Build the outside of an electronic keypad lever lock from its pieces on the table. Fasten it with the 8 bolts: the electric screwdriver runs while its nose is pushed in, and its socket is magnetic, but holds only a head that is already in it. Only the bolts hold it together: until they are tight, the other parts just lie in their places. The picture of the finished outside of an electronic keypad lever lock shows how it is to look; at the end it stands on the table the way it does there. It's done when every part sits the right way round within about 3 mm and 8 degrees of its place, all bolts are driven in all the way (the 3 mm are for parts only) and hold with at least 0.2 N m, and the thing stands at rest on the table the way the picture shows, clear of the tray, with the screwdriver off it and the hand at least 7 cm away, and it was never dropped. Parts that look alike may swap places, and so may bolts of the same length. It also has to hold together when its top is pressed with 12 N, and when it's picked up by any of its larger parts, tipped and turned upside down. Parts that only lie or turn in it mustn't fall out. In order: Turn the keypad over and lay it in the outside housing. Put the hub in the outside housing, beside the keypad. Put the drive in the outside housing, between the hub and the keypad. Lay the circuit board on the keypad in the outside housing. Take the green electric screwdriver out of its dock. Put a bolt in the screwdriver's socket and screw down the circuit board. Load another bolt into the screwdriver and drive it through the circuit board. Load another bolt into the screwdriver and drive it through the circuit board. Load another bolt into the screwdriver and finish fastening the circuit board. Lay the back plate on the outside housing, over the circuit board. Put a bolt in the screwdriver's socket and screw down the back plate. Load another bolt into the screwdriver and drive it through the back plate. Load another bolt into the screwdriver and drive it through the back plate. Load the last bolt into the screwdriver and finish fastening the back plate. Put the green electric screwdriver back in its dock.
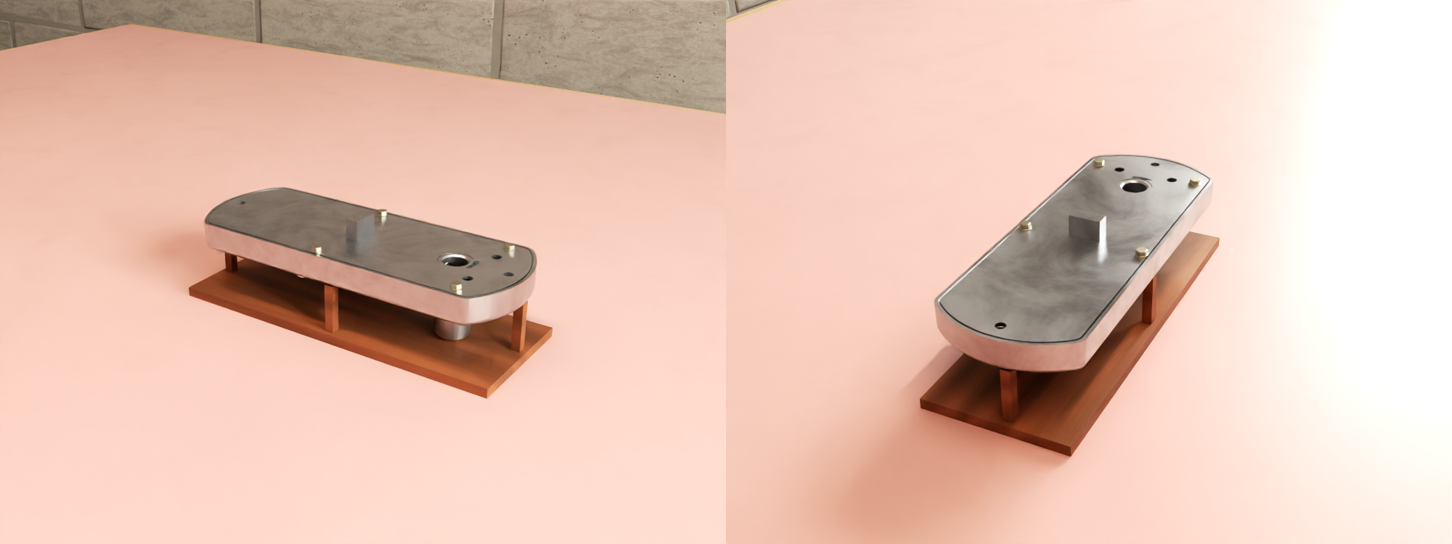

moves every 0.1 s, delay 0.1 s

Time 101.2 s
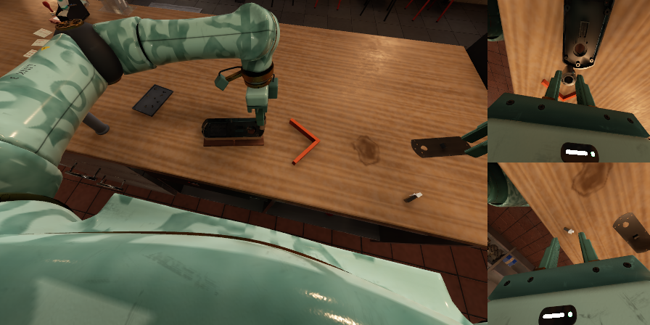C565 R622577295491599486551517584037e635542233 L512598331512599495509504599027e433546323

R500499500 L487507508503488509500
L490507506502492505500
L493506505501496503500
L496505503
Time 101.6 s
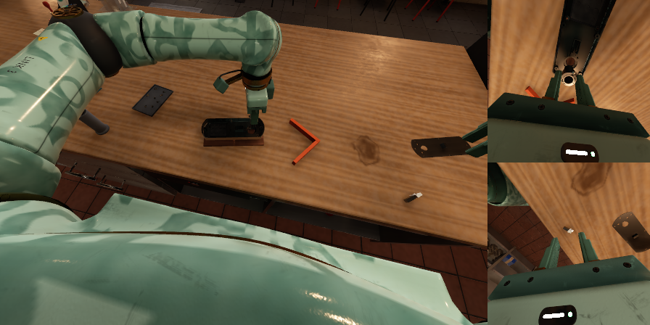C565 R622577295491599486551517584037e635542233 L508601334502600500494500600027e435542324

R500500499 L498502501
L499500500
hold
hold
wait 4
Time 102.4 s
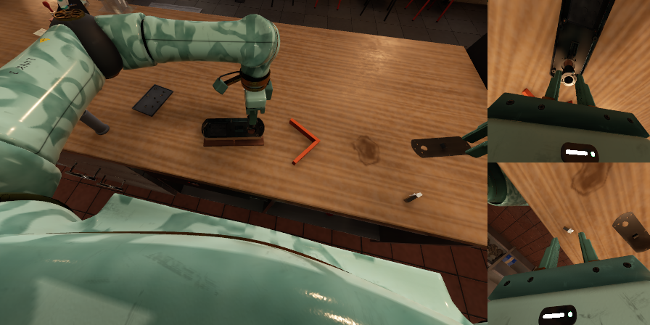C565 R622577295491599486551516584037e635542233 L507602335500600500493500600027e435543324

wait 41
L500500499
L500501499500499500500
L500502499
L500503500
L500504500500499500500
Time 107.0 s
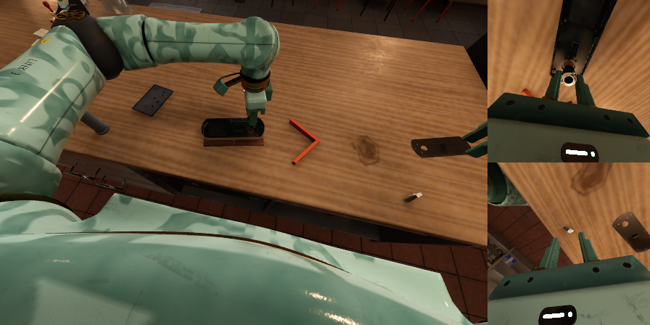C565 R622577295491599486551516584037e635542233 L507603335500600500492500600027e435543324

L500504499
L500504499500499501500
L500505499
L500505499500499500500
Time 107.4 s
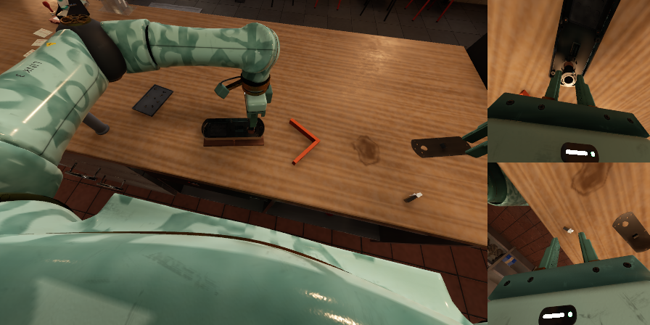C565 R622577295491599486551516584037e635542233 L507606335499600500490500600027e436544324

L499505499
L499505499500499500500
L500505499
L500504499
